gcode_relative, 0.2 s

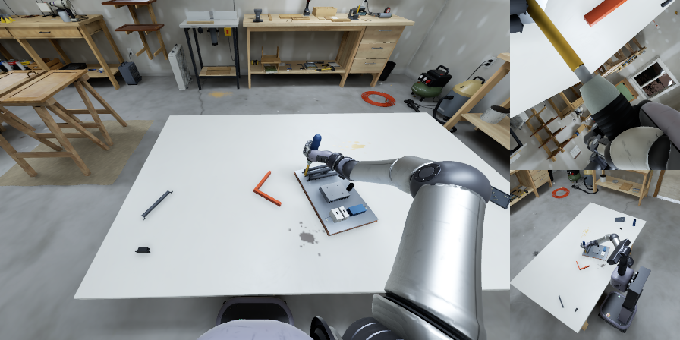R 676 -236 920, 100 2 -7, -3 99 -16, 0, tips 14 56 98, 18 60 104, 4 31 101, -10 44 101. Base. Head 0 50. Camera 129 -2 1409, 65 0 -76, 0 -100 0

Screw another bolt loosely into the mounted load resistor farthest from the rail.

G91 G1 X-0.8 Y-0.5 Z0.0
